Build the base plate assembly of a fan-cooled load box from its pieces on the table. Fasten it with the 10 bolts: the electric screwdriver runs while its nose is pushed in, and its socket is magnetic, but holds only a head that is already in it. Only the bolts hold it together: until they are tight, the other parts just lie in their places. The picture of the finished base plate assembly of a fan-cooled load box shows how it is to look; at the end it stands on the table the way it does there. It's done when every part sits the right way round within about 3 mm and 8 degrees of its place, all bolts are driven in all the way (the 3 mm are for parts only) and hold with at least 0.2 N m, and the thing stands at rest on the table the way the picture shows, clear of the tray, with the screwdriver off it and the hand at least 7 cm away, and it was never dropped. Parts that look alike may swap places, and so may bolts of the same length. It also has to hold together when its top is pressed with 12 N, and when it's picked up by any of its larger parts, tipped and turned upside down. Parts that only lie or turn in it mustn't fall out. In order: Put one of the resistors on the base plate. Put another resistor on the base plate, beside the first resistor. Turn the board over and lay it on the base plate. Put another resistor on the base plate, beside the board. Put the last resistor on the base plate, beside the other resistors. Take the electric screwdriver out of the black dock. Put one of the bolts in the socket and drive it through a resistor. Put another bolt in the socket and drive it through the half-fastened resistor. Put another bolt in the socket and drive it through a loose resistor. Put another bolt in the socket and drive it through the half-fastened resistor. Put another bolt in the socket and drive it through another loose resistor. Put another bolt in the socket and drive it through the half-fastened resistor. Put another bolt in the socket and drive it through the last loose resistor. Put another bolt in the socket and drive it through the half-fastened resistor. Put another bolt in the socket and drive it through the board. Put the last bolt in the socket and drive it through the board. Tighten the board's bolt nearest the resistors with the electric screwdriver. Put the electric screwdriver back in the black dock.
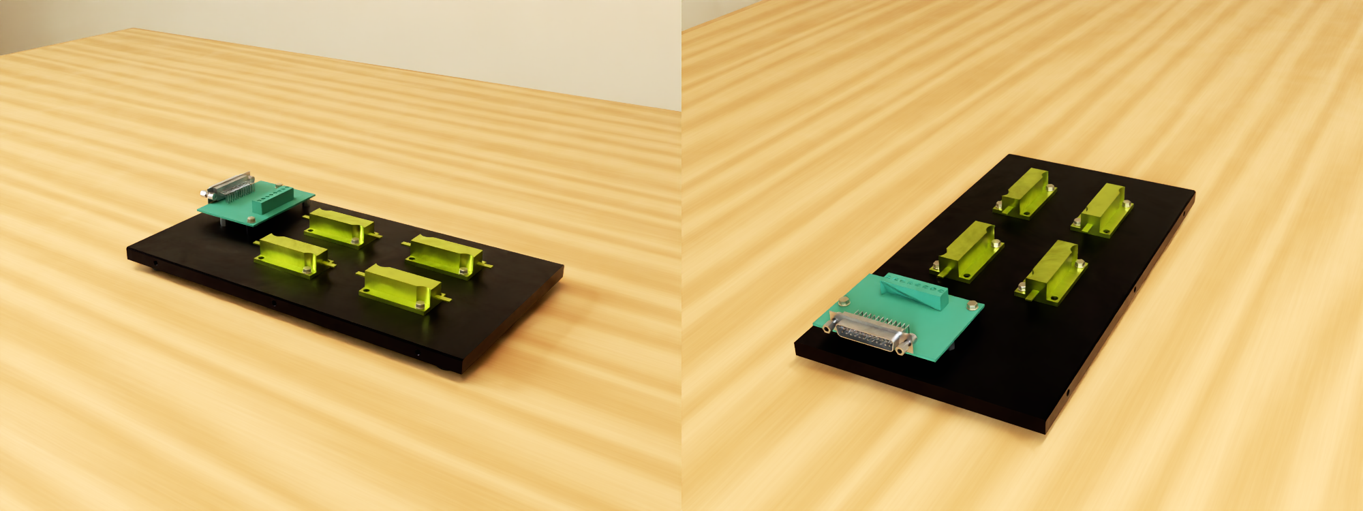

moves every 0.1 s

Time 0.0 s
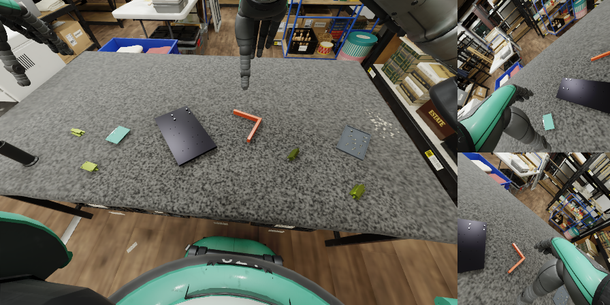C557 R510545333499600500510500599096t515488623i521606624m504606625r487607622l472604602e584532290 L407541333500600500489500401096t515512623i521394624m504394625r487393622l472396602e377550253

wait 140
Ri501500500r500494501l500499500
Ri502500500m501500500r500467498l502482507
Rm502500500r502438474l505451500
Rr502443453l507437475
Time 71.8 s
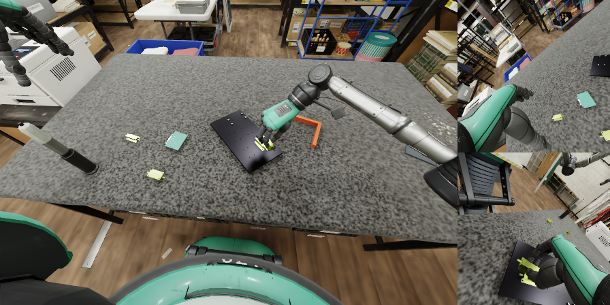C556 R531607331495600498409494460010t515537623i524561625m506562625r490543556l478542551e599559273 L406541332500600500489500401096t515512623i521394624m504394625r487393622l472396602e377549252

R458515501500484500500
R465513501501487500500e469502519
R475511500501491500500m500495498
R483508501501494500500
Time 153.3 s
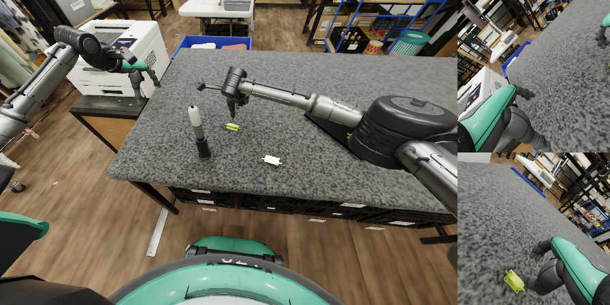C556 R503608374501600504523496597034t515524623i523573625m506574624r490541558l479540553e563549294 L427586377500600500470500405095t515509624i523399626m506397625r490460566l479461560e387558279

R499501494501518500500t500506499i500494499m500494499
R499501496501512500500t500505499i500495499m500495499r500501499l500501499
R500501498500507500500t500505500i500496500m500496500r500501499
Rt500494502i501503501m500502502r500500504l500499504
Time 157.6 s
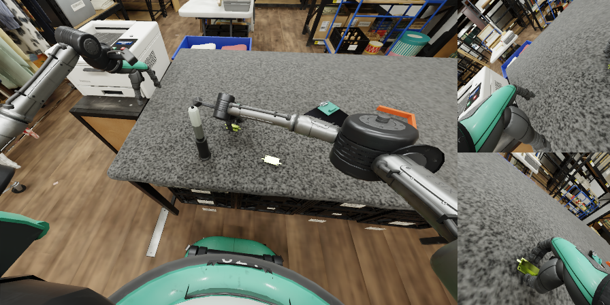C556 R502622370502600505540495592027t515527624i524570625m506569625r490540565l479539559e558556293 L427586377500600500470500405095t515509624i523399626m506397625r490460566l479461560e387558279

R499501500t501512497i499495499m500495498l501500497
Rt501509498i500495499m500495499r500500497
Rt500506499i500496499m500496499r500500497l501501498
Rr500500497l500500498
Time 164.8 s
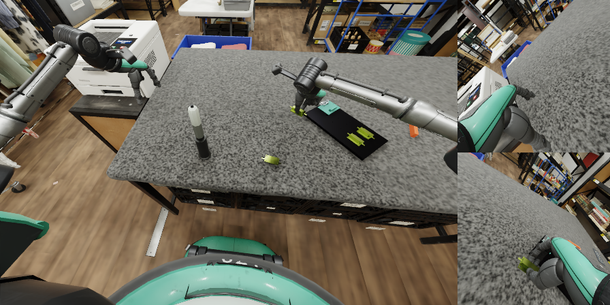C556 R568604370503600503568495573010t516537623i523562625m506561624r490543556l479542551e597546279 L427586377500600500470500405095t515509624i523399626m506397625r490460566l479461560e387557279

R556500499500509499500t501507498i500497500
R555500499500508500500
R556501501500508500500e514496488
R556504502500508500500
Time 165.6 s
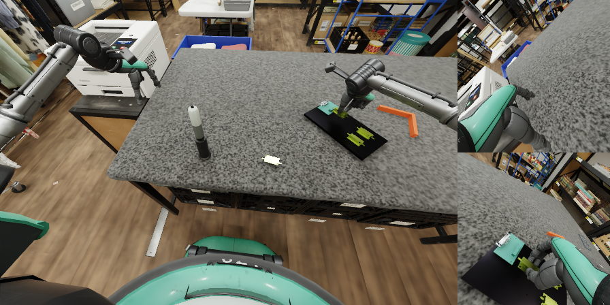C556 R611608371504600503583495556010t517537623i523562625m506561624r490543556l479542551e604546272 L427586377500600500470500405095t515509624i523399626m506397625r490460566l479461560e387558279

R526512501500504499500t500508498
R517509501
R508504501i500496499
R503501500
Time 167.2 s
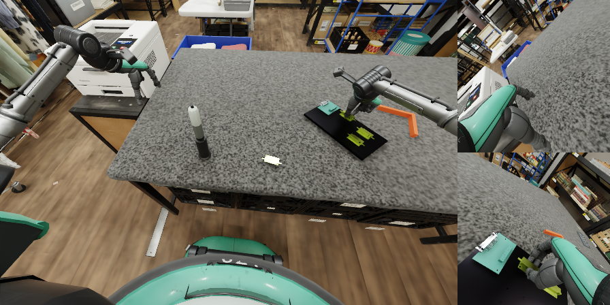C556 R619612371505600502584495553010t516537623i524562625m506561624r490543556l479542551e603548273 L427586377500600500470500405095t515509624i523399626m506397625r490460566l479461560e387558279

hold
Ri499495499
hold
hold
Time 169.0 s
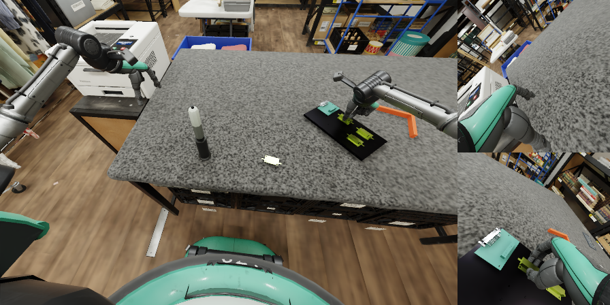C556 R619616371502600501582498558009t516537623i523562626m506561625r490543556l479542551e603548273 L427586377500600500470500405095t515509624i523399626m506397625r490460566l479461560e387558279

R500503500500499501500
R499503499
R500503499t501509497
R500503499
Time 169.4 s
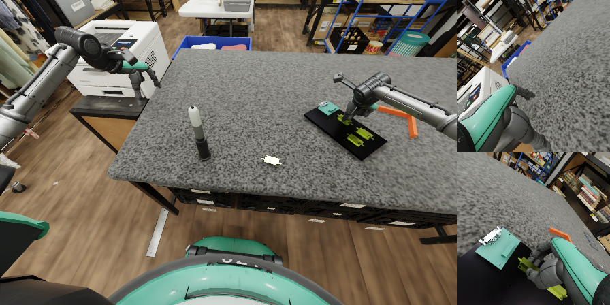C556 R619617371501600501581498558009t516537623i523562626m506561625r490543556l479542551e603549273 L427586377500600500470500405095t515509624i523399626m506397625r490460566l479461560e387558279

hold
hold
R500502500
hold
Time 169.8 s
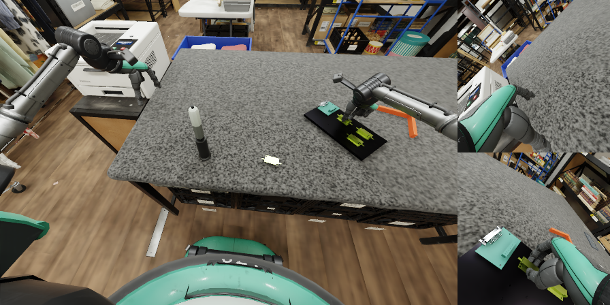C556 R619618371501600501581498558009t516537623i523562626m506561625r490543556l479542551e603549273 L427586377500600500470500405095t515509624i523399626m506397625r490460566l479461560e387558279

Rt500509497
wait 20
Rt499508497
hold
hold
hold
hold
hold
hold
hold
hold
hold
hold
hold
hold
hold
hold
R500501500500499500500
R501501500500498500500
R501502500500498500500
Rt500509498i500495498
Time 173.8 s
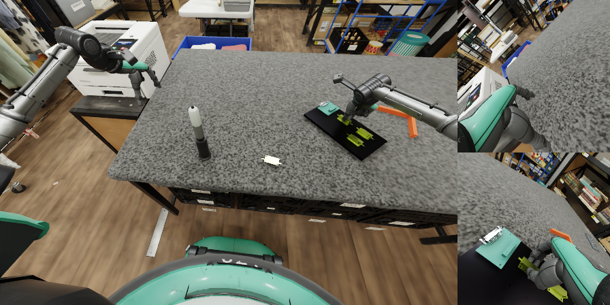C556 R619618372501600502580498560007t515538623i523561625m506559625r490543556l479542551e603549273 L427586377500600500470500405095t515509624i523399626m506397625r490460566l479461560e387558279

Rt501507498
Rl500500499
Rm500497499
R501501499
hold
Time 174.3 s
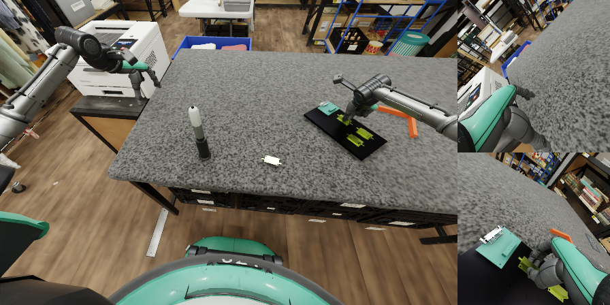C556 R619618371501600502580498560005t516539623i524559624m506558624r490543556l478541550e604549273 L427586377500600500470500405095t515509624i523399626m506397625r490460566l479461560e387558279

R501501499
hold
R502501500
hold
R501500500t500507498
hold
hold
hold
hold
hold
hold
hold
hold
Rm500497499
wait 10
Ri499498500
hold
Rt499508498
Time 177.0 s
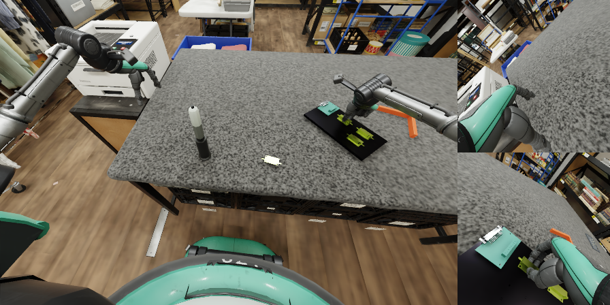C556 R620618371501600502580498560004t516539623i523559625m506558624r490543556l478541550e604549273 L427586377500600500470500405095t515509624i523399626m506397625r490460566l479461560e387558279

Rt499508497i500497499
Rm500496498
R501501500
hold
Rt499509497
hold
Rt500505498i500499499m500498499
R500500500t500501500i500499500m500499500
R501499500t500499500i500501500m500501500
Rt500498500i500502500m500502500
R500498500t500500499i500501500m500501500
R499497500t500500499i500501500m500501500
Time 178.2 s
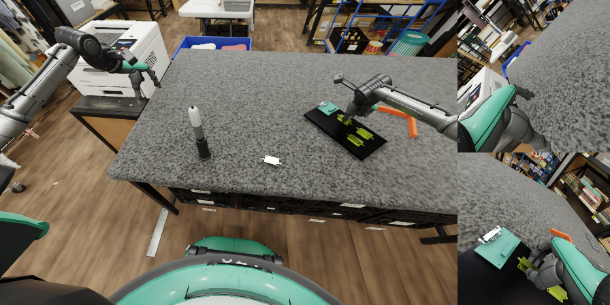C556 R620618371501600501580498560009t516536623i524561625m506559624r490543556l478541550e604549272 L427586377500600500470500405095t515509624i523399626m506397625r490460566l479461560e387558279

R499495500t500497500i500504500m500504500
R500491500t499490501i500507500m500508500r500498503l501498502
R500487501t499492501i500505500m500506500l501498505
R499484501t499491501i500506501m500507501r500497504l501499504
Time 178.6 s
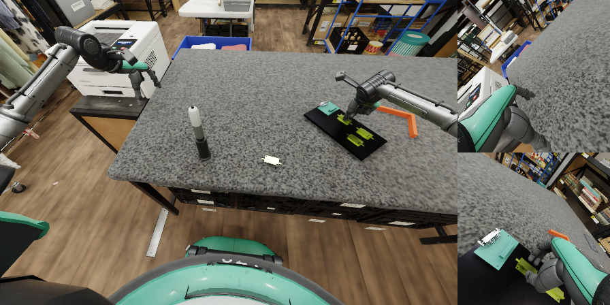C556 R620615371501600502580498560021t516529624i524566625m506566624r490542558l478540552e604548272 L427586377500600500470500405095t515509624i523399626m506397625r490460566l479461560e387558279

R499482500r500499505l501500503
R500482499t500495501i500504501m500505501l501500504
R500485499i500502500r500500503
Rr500500502l500499504
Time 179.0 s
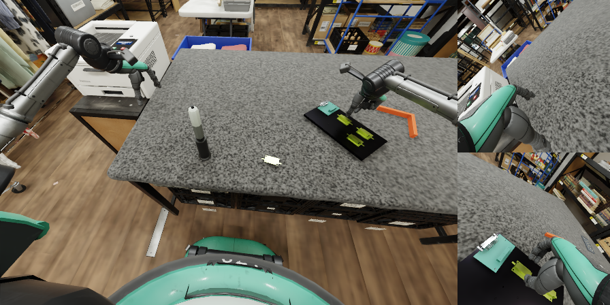C556 R620608371501600502580498560032t515523624i524571626m506571625r490540563l479539557e606546271 L427586377500600500470500405095t515509624i523399626m506397625r490460566l479461560e387558279

R499497500t500499500r500500502l500500502
Rr500500502
Rr500500502
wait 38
R499500499
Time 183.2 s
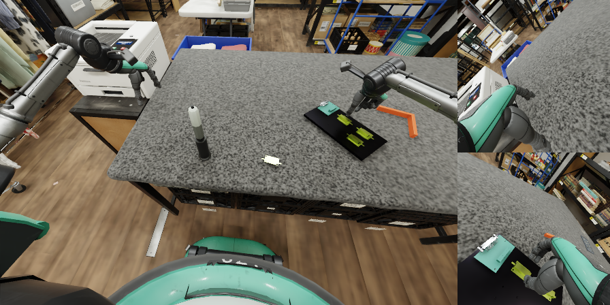C556 R619608371501600502580498560034t515523625i524571625m506571625r490540566l479539559e606545271 L427586377500600500470500405095t515509624i523399626m506397625r490460566l479461560e387558279

R494499497500499500500
R488498493501497500500
R480496488501496499500
R472495484501494499500t500498500i500502500m500502500e512495486
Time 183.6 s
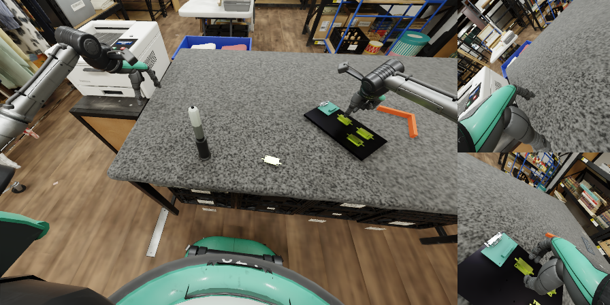C556 R615607369502600503578497562034t515523625i524571625m506571625r490540566l479539559e608545268 L427586377500600500470500405095t515509624i523399626m506397625r490460566l479461560e387558279

R462495479502493499500
R456495476502492499500t500497500i500503500m500503500
R454497474502491498500t500497500i500503500m500503500
R455498473502491498500
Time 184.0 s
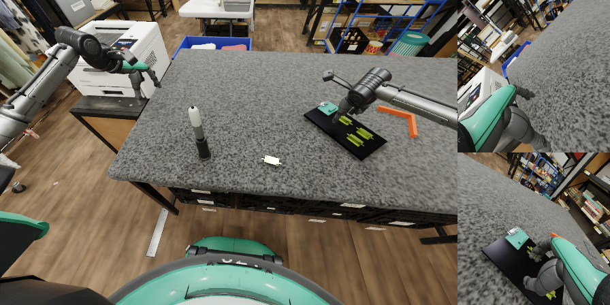C556 R599605361504600506571493570039t515520624i524574625m506574626r490540566l479539559e613544262 L427586377500600500470500405095t515509624i523399626m506397625r490460566l479461560e387558279

R455499471502491498500t500496500i500504500m500503500
R454499471502491499500t500497500i500502500e505498492
R452500471502490499500t500496500i500503500m500503500
R452499472502490499500t500498500
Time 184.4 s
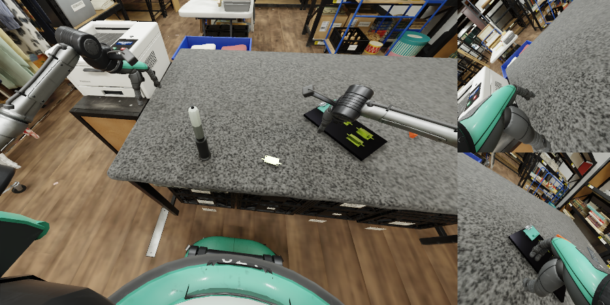C556 R580604350506599511561488578046t515516624i524577625m506577626r490540566l479539559e615544258 L427586377500600500470500405095t515509624i523399626m506397625r490460566l479461560e387558279

R451499473501491498500t500498500i500502500m500502500
R452499473501491498500
R453500473502491498500e494505509
R453502472502491499500
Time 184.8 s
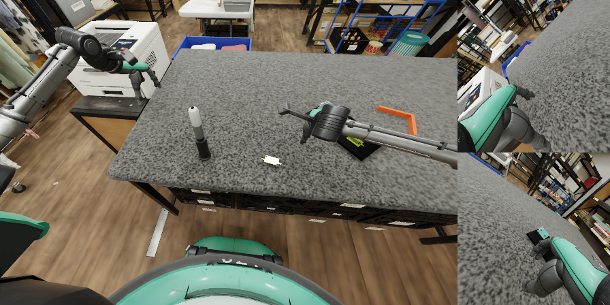C556 R561604339507599514551484585049t515515624i524579625m506579626r490540566l479539559e613547260 L427587377500600500470500405095t515509624i523399626m506397625r490460566l479461560e387558279

R454503472502491499500
R455505473502491499500
R461507477502492498500
R467507483501493499500e486510514
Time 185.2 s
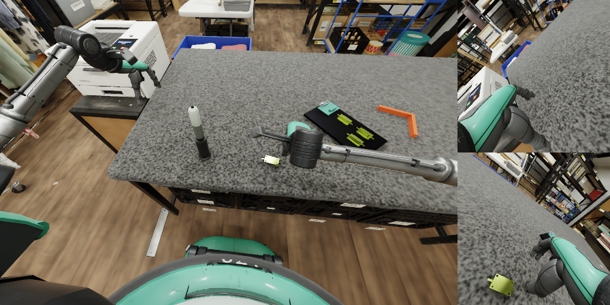C556 R543606329507598518540480590050t515514624i524579625m506579626r490540566l479539559e608551265 L427586377500600500470500405095t515509624i523399626m506397625r490460566l479461560e387558279

R477506488501495499500
R485503492
R492501496500499500500
hold
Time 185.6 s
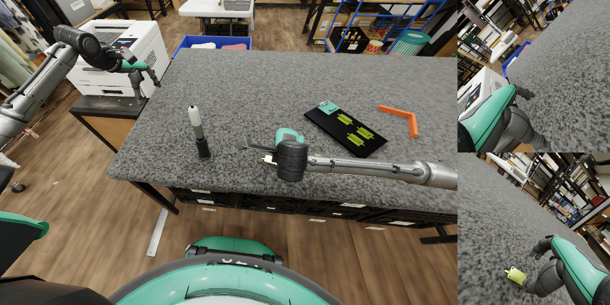C556 R536607325507598520535479591050t515514624i524579625m506579626r490540566l479539559e605554269 L427586377500600500470500405095t515509624i523399626m506397625r490460566l479461560e387558279

hold
hold
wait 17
R500503500
R501508500
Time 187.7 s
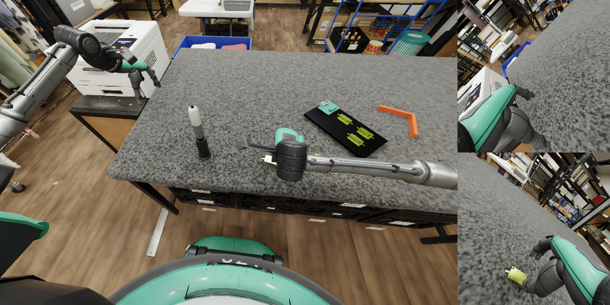C556 R536607326507598519535479591050t515514624i524579625m506579626r490540566l479539559e605554269 L427586377500600500470500405095t515509624i523399626m506397625r490460566l479461560e387558279

R500515500500499500500
R499522501
R497525501e495508501
R498524501501499499500
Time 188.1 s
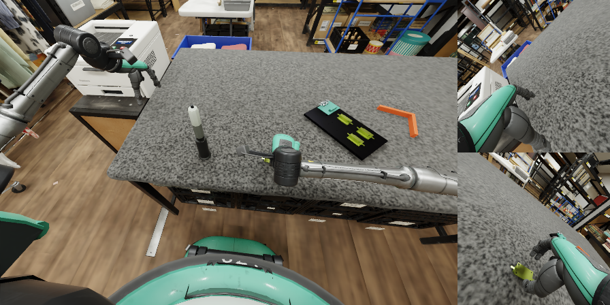C556 R535616326507598519534480592050t515514624i524579625m506579626r490540566l479539559e604557268 L427586377500600500470500405095t515509624i523399626m506397625r490460566l479461560e387558279

R498518501
R499512499500500500500
R500505500
hold
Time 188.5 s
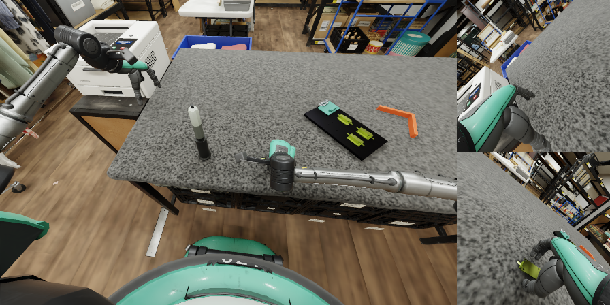C556 R535621326507598520534479592050t515514624i524579625m506579626r490540566l479539559e602559268 L427586377500600500470500405095t515509624i523399626m506397625r490460566l479461560e387558279

hold
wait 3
Rt501500500
R502500503
R504499506
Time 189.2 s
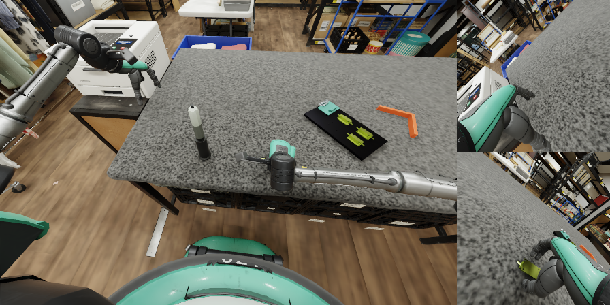C556 R535621327507598519534479592050t515514624i524579625m506579626r490540566l479539559e603559268 L427586377500600500470500405095t515509624i523399626m506397625r490460566l479461560e387558279

R505497509
R504494510
R503492510
R503493509
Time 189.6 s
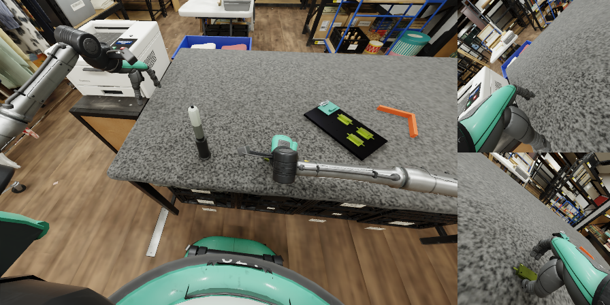C556 R537619330507598520534479592050t516514624i524579625m506579626r490540566l479539559e603557268 L427586377500600500470500405095t515509624i523399626m506397625r490460566l479461560e387558279

R504495509
R504496509t499500500
R504496509
R503496509e501494502
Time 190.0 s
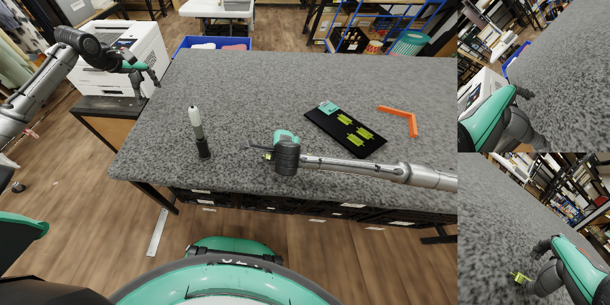C556 R539618334507598520534479592050t515514624i524579625m506579626r490540566l479539559e604556269 L427586377500600500470500405095t515509624i523399626m506397625r490460566l479461560e387558279

R503496509
R503496510t500501500
R504497510
R504497510
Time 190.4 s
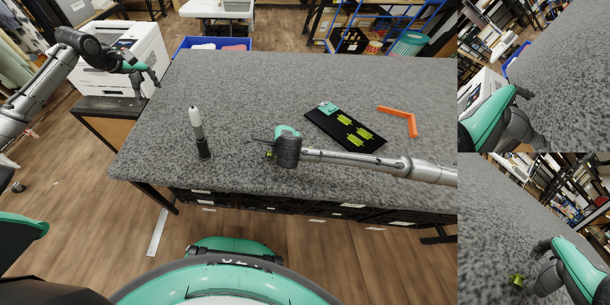C556 R540616338507598520534479592050t515514624i524579625m506579626r490540566l479539559e604555270 L427586377500600500470500405095t515509624i523399626m506397625r490460566l479461560e387558279

R504498509
R503499509
R502498507
R501496505
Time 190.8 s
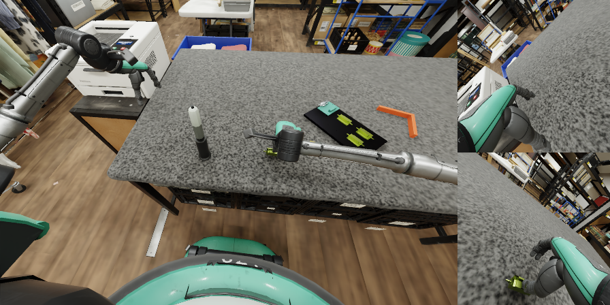C556 R541616341507598519534479592050t515514624i524579625m506579626r490540566l479539559e604554270 L427586377500600500470500405095t515509624i523399626m506397625r490460566l479461560e387558279

R501494502498500501500
R500493499496500502500t500503500i500497500m500496500
R499492496494500502500t500505500i500495500m500495500
R499492493493500502500t501500500i500495500m500494500
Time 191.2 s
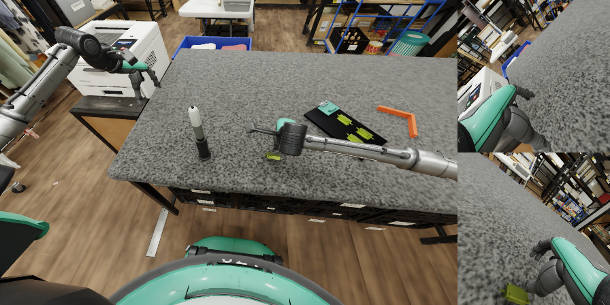C556 R541613341505599515534484593045t515516624i524577625m506576626r490540566l479539559e604553270 L427586377500600500470500405095t515509624i523399626m506397625r490460566l479461560e387558279

R498491491493500502500t500498500i500495500m500494500
R497492489494500502500t500502500i500499500m500499500
R497494491495500502500t500509499i500498500m500498499r500500498l500500499e502494500
R499497493t501514498i500496499m500496498r500500497l500500497
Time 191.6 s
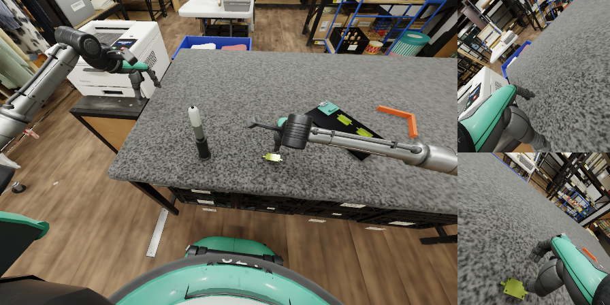C556 R540610337502600506535493594039t515519624i524573625m506572625r490540566l479539559e605551270 L427586377500600500470500405095t515509624i523399626m506397625r490460566l479461560e387558279

Rt501513498i499494499m500495498l501500497
Rt500509498i499494499m500495499r500500497
Rt500506499i500496500m500496500r500500497l501501498
Rt499492502i501503501m500503502r500500502l500500502
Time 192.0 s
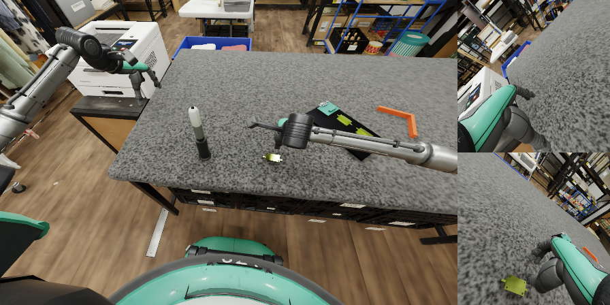C556 R540610336502600505535494594020t516532622i523566624m506566624r490540562l479540556e605550270 L427587378500600500470500405095t515509624i523399626m506397625r490460566l479461560e387558279

Rt499491502r500500502
Rr500499503l500500503
Rr500500502l500500502
hold
hold
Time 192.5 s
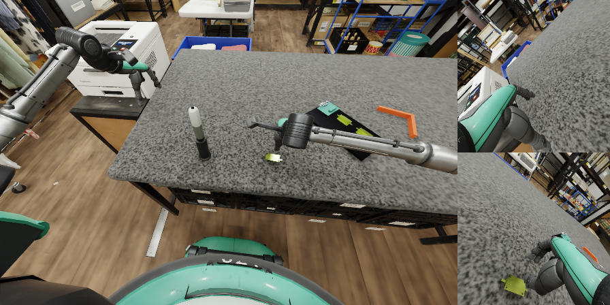C556 R540610336502600505535494594032t515523624i524570625m506570626r490540566l479539559e605550270 L427587378500600500470500405095t515509624i523399626m506397625r490460566l479461560e387558279

hold
Rr500500501
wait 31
Rt500499500i500501500m500501500
R500499498498499500500t500498500i500503500m500503500
R500498497497498501500t500499500i500501500m500501500
R498497494494497502500t500495500i500505500m500505500
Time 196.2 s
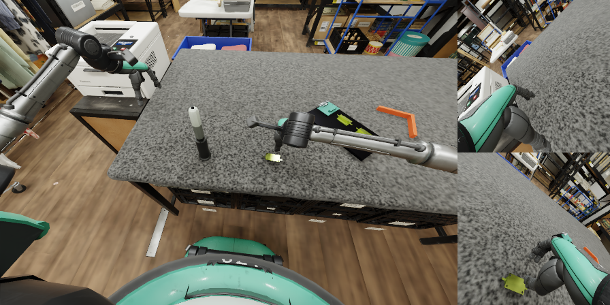C556 R540610336501600503533496594036t515522624i524572625m506572626r490540566l479539559e606550270 L427587378500600500470500405095t515509624i523399626m506397625r490460566l479461560e387558279

R496497491490496503500t500499500i500501500m500501500
R495496488488495503500t501494500i500506500m500506500
R496495487487495504500t501499500i500501500m500501500
R496496488489495503500t500495500i500505500m500505500
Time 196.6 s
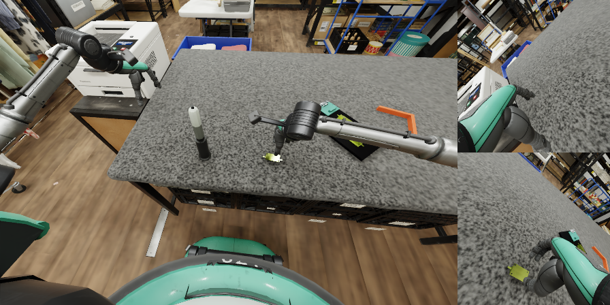C556 R538609331497599488527512595044t515518624i524577626m506577626r490540566l479539559e607549269 L427587378500600500470500405095t515509624i523399626m506397625r490460566l479461560e387558279

R497496492491496503500
R498498495
R499499498497499501500i500501500
hold
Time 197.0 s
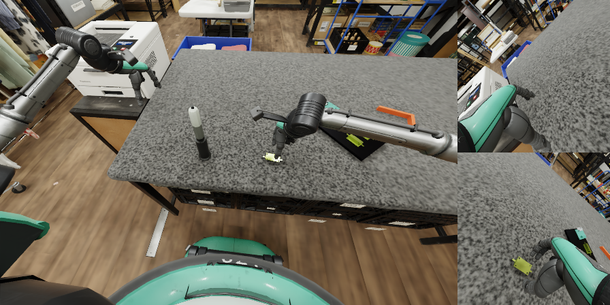C556 R537608328495598480523521595050t515515624i524579626m506580626r490540566l479539559e607548269 L427587378500600500470500405095t515509624i523399626m506397625r490460566l479461560e387558279

hold
hold
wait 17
R500504499
R500509499
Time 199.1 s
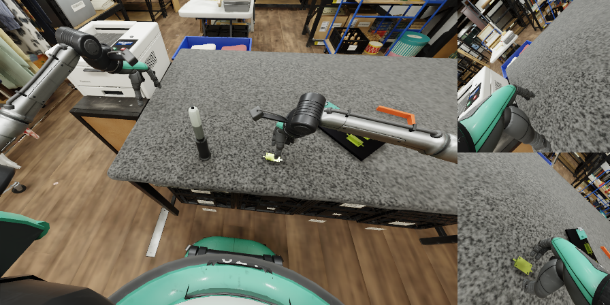C556 R537609328495598479523521595050t515514624i524579626m506580626r490540566l479539559e607548269 L427587378500600500470500405095t515509624i523399626m506397625r490460566l479461560e387558279

R500516499
R499521499501501499500e497506502
R499524500
R500523500
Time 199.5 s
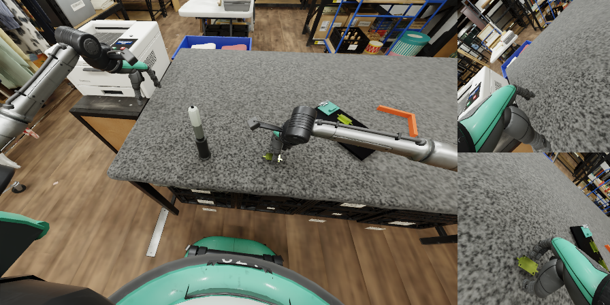C556 R536617328495598480524521595050t515514624i524579626m506580626r490540566l479539559e606550270 L427586377500600500470500405095t515509624i523399626m506397625r490460566l479461560e387558279

R501517500
R500510500
hold
hold
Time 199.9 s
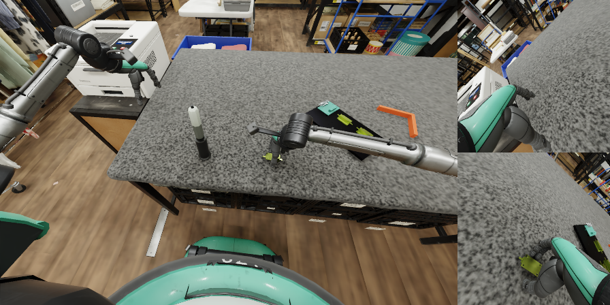C556 R536621328495598480524520595050t515514624i524579626m506580626r490540566l479539559e605552269 L427586377500600500470500405095t515509624i523399626m506397625r490460566l479461560e387558279

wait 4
R500500499
R500501498
R500502496
R499501495499500501500
